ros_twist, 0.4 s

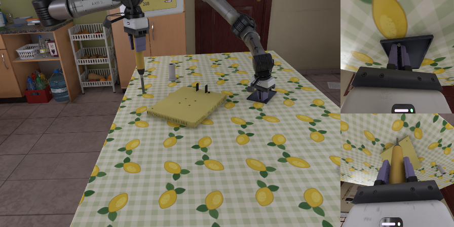R 482 -270 324, 0 0 -100, -99 -12 0, 31. L 579 279 18, -3 17 -99, -99 -13 0, 6. Base. Camera 1439 -606 571, -80 38 -47, 45 89 -6

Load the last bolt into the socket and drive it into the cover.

right_twist: {linear: {x: 0.000, y: 0.000, z: 0.000}, angular: {x: 0.00, y: 0.00, z: 0.00}}
right_gripper: {position: 0.000}
left_twist: {linear: {x: -0.002, y: 0.000, z: 0.000}, angular: {x: 0.00, y: 0.00, z: 0.00}}
left_gripper: {position: 0.000}
cmd_vel: {linear: {x: 0.000, y: 0.000}, angular: {z: 0.000}}
